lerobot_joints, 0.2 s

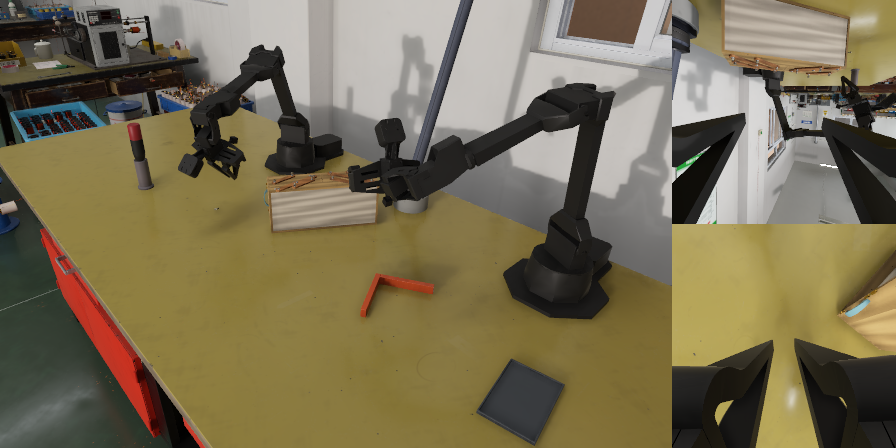R joints 27 28 73 1 103 15, 420 -283 124, -37 -17 -91, -23 97 -9, 18. L joints 28 5 110 79 74 -113, 315 114 238, -29 -91 -28, 95 -31 2, 66. Camera 1002 781 664, -58 -64 -50, -74 67 1
{"right_j1.pos": 27.0, "right_j2.pos": 27.9, "right_j3.pos": 72.7, "right_j4.pos": 0.9, "right_j5.pos": 103.3, "right_j6.pos": 14.6, "right_grip.pos": 28, "left_j1.pos": 28.3, "left_j2.pos": 4.9, "left_j3.pos": 110.0, "left_j4.pos": 79.2, "left_j5.pos": 73.8, "left_j6.pos": -113.0, "left_grip.pos": 100}

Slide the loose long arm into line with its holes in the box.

{"right_j1.pos": 31.7, "right_j2.pos": 24.3, "right_j3.pos": 72.7, "right_j4.pos": 1.0, "right_j5.pos": 101.9, "right_j6.pos": 21.8, "right_grip.pos": 28, "left_j1.pos": 28.3, "left_j2.pos": 4.9, "left_j3.pos": 110.0, "left_j4.pos": 79.2, "left_j5.pos": 73.8, "left_j6.pos": -113.0, "left_grip.pos": 100}
